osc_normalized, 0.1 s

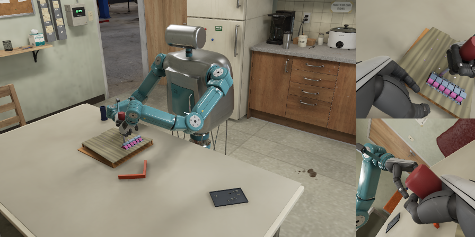R 454 -49 178, -50 87 -2, 87 50 -7, 0, tips 35 65 102, 20 39 66, 5 39 65. L 510 35 178, -66 -34 -68, -74 44 50, 14, tips 15 -26 124, 15 -68 125, 7 -44 74. Base. Camera 1216 1248 899, -58 -69 -43, -76 65 -3

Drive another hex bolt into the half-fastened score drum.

[0.001, 0.000, -0.008, 0.000, 0.000, 0.000, 1.00, 0.000, 0.000, 0.000, 0.000, 0.000, 0.000, 0.000, 0.000, 0.000, 0.000, 0.000, 0.000, 0.000, 0.000, 0.000, 0.70, 0.000, 0.000, 0.000, 0.000, 0.000, 0.000, 0.000, 0.000, 0.000, 0.000, 0.000, 0.000]
